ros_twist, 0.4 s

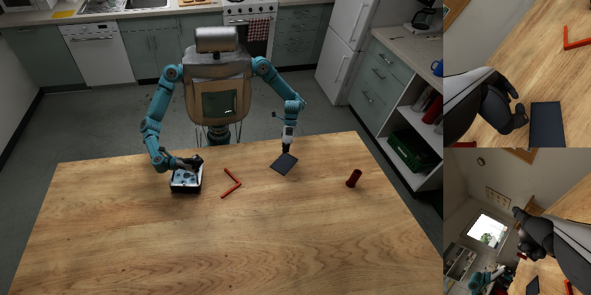R 567 -114 1038, -39 88 28, 90 42 -7, 0, tips 66 96 79, 21 31 68, 5 32 59. L 481 291 900, 0 0 -100, -97 26 0, 5, tips 18 -32 107, 18 -61 108, 6 -43 74. Base. Camera 1310 -114 1902, -66 7 -75, 13 99 -3

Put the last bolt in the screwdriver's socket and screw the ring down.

right_twist: {linear: {x: 0.000, y: -0.004, z: -0.001}, angular: {x: 0.00, y: 0.00, z: 0.00}}
right_gripper: {position: 0.000}
right_thumb: {thumb_x: 0.000, thumb_y: 0.000, thumb_z: 0.000}
right_index: {index_x: 0.000, index_y: 0.000, index_z: 0.000}
right_middle: {middle_x: 0.000, middle_y: 0.000, middle_z: 0.000}
left_twist: {linear: {x: 0.000, y: 0.000, z: 0.000}, angular: {x: 0.00, y: 0.00, z: 0.00}}
left_gripper: {position: 0.005}
left_thumb: {thumb_x: 0.000, thumb_y: 0.000, thumb_z: 0.000}
left_index: {index_x: 0.000, index_y: 0.000, index_z: 0.000}
left_middle: {middle_x: 0.000, middle_y: 0.000, middle_z: 0.000}
cmd_vel: {linear: {x: 0.000, y: 0.000}, angular: {z: 0.000}}
